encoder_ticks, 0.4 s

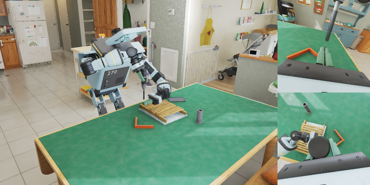R joints 125 30 -76 98 -103 84 -137, 592 -80 319, 46 22 -86, 43 -90 0, 36. L joints 81 13 -58 61 -51 55 -85, 590 -71 124, -4 -99 -15, -100 4 0, 2. Torso joints 392. Base. Camera 1716 -1017 804, -73 57 -37, 62 78 0
3470,2386,1183,3162,881,3000,488,36,2974,2197,1392,2739,1464,2679,1083,2,392,0,0,2048

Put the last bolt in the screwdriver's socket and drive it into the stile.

3457,2391,1177,3175,867,2989,495,26,2973,2198,1392,2740,1464,2678,1083,0,392,0,0,2048
